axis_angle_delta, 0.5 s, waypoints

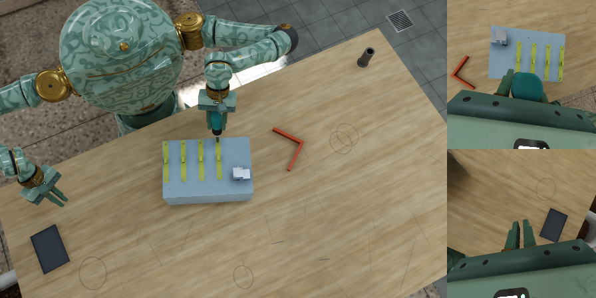R 445 -366 213, 46 15 -87, 60 -78 18, 9. L 452 175 296, 41 -23 -88, -50 -87 0, 33. Base. Camera 863 8 1384, -29 13 -95, 43 90 0

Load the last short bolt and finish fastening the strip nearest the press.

right position: 0.0 0.0 0.0; gripper: 0.9
left position: 0.0 0.0 -0.6; rotation: 0.71 0.70 -0.09 0.8; gripper: 0.0
base: 0.0 0.0 0.0
